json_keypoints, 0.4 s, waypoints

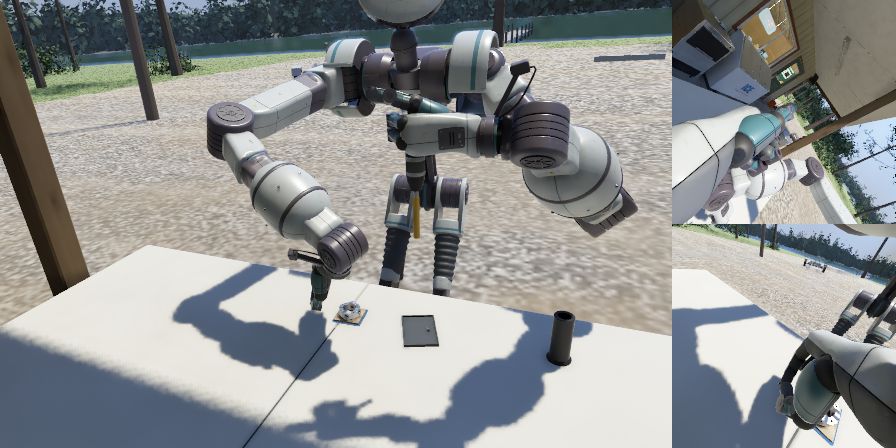R 611 -77 43, 13 -25 -96, -91 -42 -1, 0, tips 25 50 133, 28 66 135, 9 55 87. L 666 151 512, -58 -82 1, -81 57 8, 0, tips 84 -118 98, 32 -44 78, 7 -44 74. Base. Camera 1448 436 675, -81 -43 -39, -43 90 -8
{"right": {"points": [596.1, -47.3, 158.4, 620.4, -72.7, 43.3, 602.3, -81.2, 43.0], "thumb": [24.8, 50.0, 133.0], "index": [27.7, 66.3, 135.0], "middle": [8.9, 54.6, 86.6]}, "left": {"points": [735.3, 249.2, 511.0, 658.1, 156.8, 512.6, 674.4, 145.3, 511.1], "thumb": [84.1, -117.6, 98.4], "index": [31.8, -44.1, 78.1], "middle": [6.7, -43.6, 74.1]}, "base": [0.0, 0.0, 0.000]}

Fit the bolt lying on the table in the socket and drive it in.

{"right": {"points": [609.0, -44.0, 166.8, 624.8, -77.7, 52.3, 605.0, -80.3, 52.1], "thumb": [25.3, 51.1, 132.9], "index": [27.7, 65.4, 134.6], "middle": [8.9, 54.7, 86.0]}, "left": {"points": [735.0, 248.2, 512.6, 657.7, 155.9, 513.3, 674.1, 144.4, 511.8], "thumb": [83.2, -118.2, 98.5], "index": [32.4, -49.2, 73.5], "middle": [6.8, -48.5, 69.1]}, "base": [0.1, 0.1, 0.000]}
